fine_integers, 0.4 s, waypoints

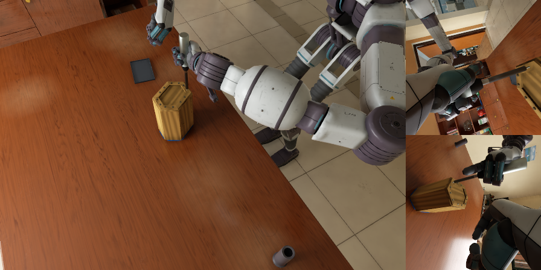R 721 -161 305, 62 -17 -77, 26 97 0, 1, tips 24 43 133, 27 74 135, 9 54 92. L 718 -8 333, 66 -65 -37, 71 70 4, 0, tips 85 -117 98, 31 -42 85, 7 -42 71. Base. Camera 962 710 1008, -26 -49 -83, -89 46 1
72134,-16108,30456,3181,24255,-1222,52,2370,4307,13304,2705,7364,13495,874,5434,9248,71771,-811,33338,7913,18188,-4859,0,8529,-11696,9754,3115,-4174,8546,731,-4203,7105,0,0,0

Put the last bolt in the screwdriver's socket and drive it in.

72106,-16114,30481,3185,24253,-1215,0,2374,4389,13303,2703,7361,13488,802,5440,9185,71877,-721,33254,7971,18246,-4816,0,8357,-11810,9783,3191,-4301,7952,728,-4519,6973,-93,10,-1
